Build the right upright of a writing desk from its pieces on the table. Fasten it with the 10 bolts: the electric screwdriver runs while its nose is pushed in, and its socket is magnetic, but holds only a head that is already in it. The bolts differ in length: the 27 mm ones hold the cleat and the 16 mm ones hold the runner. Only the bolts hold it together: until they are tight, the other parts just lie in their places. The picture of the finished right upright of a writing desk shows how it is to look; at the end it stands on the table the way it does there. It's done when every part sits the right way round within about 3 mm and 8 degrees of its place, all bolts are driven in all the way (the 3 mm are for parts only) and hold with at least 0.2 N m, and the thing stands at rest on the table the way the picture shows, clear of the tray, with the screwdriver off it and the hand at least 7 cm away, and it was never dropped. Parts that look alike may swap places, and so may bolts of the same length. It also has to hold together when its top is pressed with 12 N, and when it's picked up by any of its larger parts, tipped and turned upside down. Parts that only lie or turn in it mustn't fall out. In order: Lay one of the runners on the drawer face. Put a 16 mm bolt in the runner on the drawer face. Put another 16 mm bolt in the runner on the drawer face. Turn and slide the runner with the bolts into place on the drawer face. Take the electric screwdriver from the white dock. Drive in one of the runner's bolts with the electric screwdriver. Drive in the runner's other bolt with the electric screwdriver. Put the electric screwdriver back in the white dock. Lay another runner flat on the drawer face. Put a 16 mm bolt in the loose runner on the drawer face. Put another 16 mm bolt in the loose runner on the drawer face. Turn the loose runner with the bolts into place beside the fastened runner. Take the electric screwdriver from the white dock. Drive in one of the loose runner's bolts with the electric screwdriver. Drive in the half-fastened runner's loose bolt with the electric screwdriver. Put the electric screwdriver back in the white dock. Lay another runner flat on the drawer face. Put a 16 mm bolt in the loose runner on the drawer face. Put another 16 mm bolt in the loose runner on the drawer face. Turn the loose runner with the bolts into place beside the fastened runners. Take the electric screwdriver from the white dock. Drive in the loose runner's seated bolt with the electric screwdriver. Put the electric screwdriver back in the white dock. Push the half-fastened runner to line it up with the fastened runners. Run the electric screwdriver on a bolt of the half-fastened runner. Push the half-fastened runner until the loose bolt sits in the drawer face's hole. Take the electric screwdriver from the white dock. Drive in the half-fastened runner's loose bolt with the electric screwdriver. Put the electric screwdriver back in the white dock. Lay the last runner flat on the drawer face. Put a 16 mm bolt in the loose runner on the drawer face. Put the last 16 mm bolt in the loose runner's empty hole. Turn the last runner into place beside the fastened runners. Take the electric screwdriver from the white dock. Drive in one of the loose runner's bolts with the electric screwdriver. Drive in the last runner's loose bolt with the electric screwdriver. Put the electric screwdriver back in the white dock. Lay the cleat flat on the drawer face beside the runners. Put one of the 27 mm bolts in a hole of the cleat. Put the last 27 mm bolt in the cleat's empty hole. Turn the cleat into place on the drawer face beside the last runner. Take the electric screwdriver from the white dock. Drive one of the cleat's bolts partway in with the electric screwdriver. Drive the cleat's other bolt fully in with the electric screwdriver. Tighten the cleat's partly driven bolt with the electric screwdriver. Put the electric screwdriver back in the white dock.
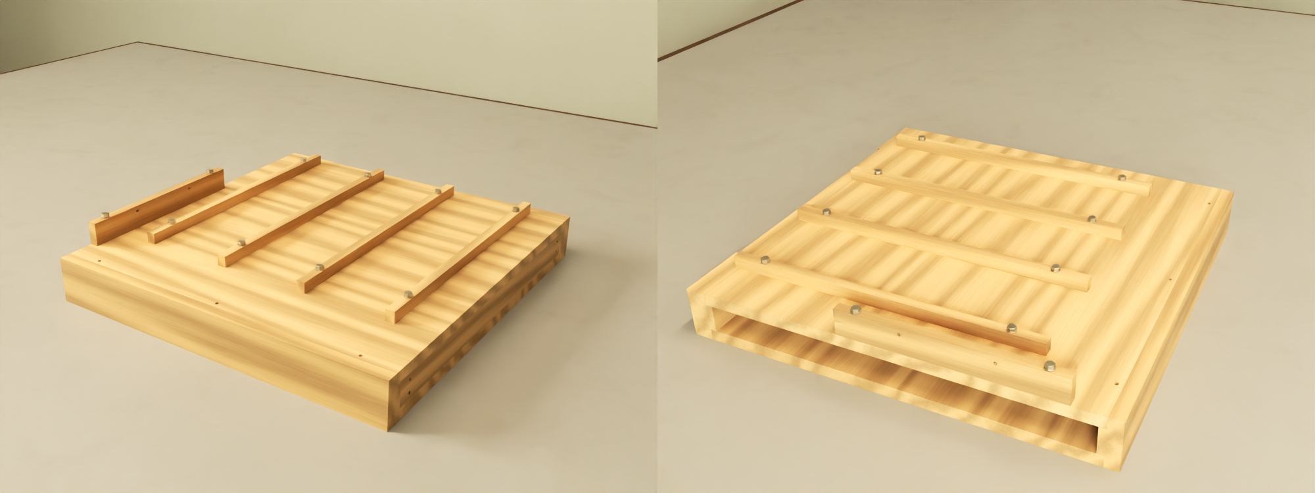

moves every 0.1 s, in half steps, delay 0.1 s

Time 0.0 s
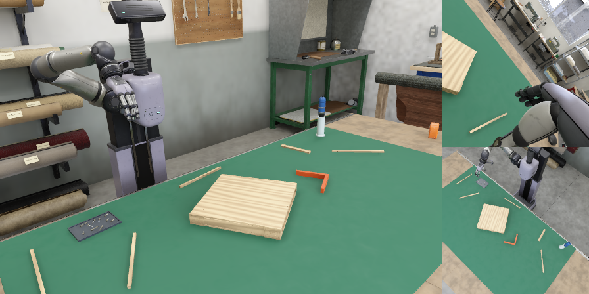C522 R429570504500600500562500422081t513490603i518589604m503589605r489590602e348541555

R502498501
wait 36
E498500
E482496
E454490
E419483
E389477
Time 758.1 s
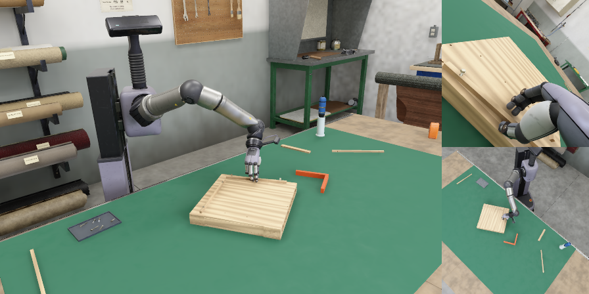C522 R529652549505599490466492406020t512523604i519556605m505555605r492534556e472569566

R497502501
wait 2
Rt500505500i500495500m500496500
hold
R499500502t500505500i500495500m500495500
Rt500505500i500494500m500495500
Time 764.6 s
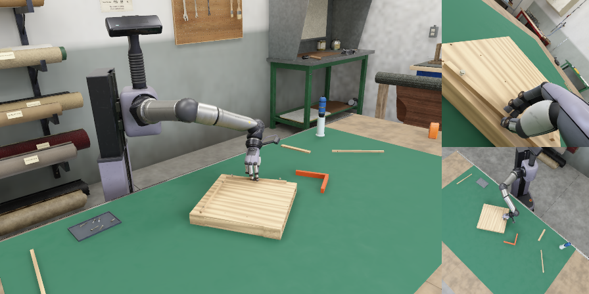C522 R529652550505599490466493406004t513530605i520546605m505548605r492535552e468583554

R497460496500496500500
R493456492500488500500e477492479
R488464485500478500500t500504498m500497499
R483476476500468500500
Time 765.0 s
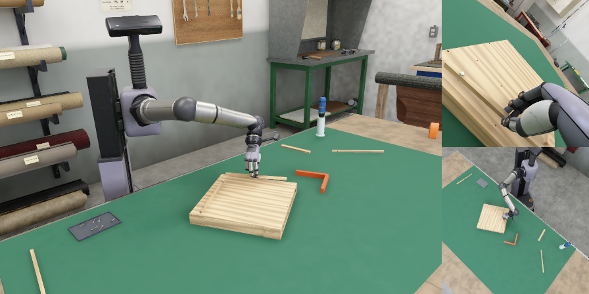C522 R529647549505599490468493406002t513531605i520546605m505547605r492535551e466581552

R479488471500462500500
R477494470500458500500m500499500
R477496470500458500500
R478498469500458500500
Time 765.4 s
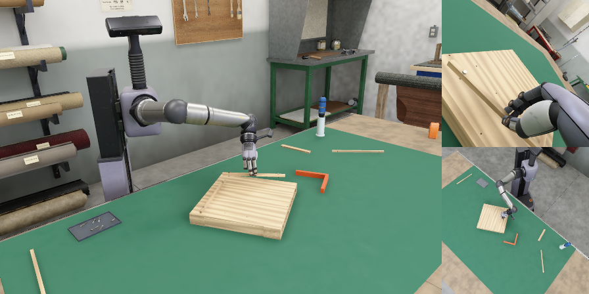C522 R526644544507599492486493401000t513532604i520545605m505546604r492535551e458582545

R478498469500458500500t500503500
R478498469500458500500
R478500469498458499500
R478500469498458499500m500498499
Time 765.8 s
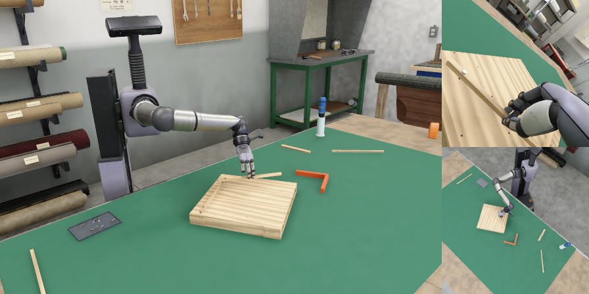C522 R523644539508599494509493401000t513532604i520545605m505546605r492535551e447586538

R476500468498458499500i500498499
R476500468500458500500
R476500468500458500500
R476498468500458500500t500504499
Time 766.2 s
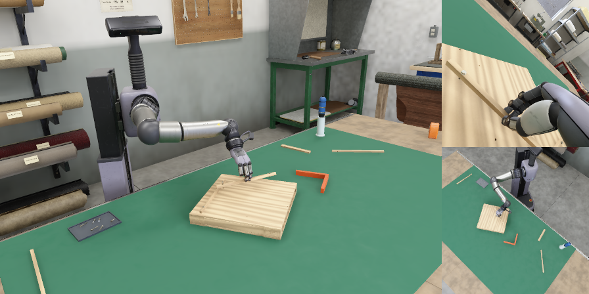C522 R519644534510599495531493405000t513532604i520545605m505546605r492535551e435596533

R476498468500458500500
R478498469498458499500
R478498469498458499500
R478500469498458499500
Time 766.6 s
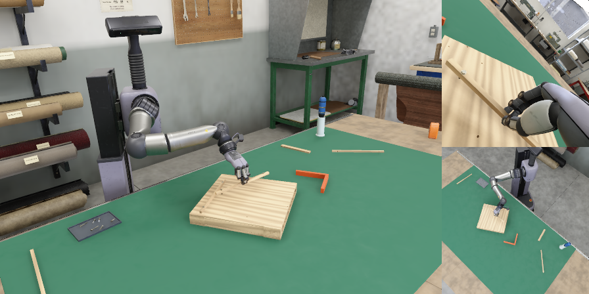C522 R516644529511599498552493415000t513533604i520545605m505546605r492535551e424608532

R476498468498458499500
R474498467498458499500i499498500
R476498468498458499500
R479498467500458500500
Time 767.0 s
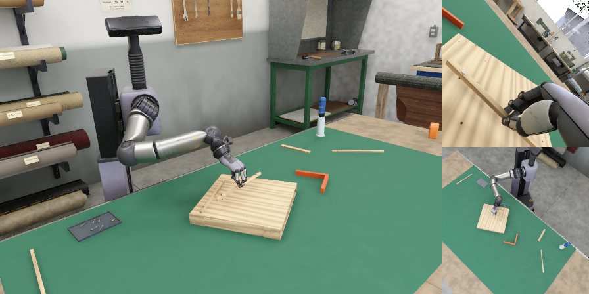C522 R512644524511599500570492429000t513533604i520545605m505546605r492535551e415615534

R479498467500458500500
R479502467500460500500
R480510470500462500500
R485516477500468500500
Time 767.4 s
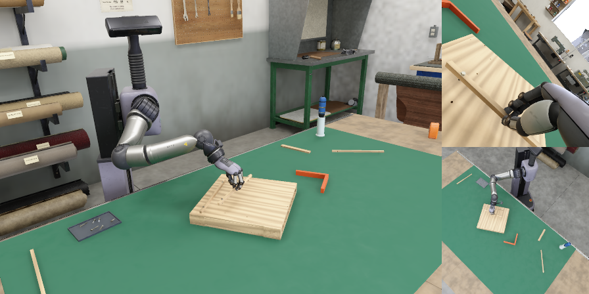C522 R508644519511599503585492447000t513533604i520545605m505546605r492535551e410618535

R491524487
R496522494
R498516499
hold
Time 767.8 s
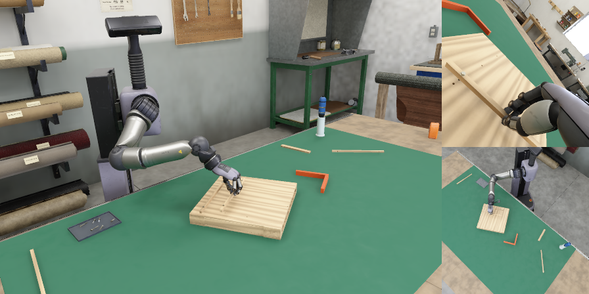C522 R506648516510599504591492459000t513533604i520545605m505546605r492535551e408619536

hold
hold
R501500503
hold
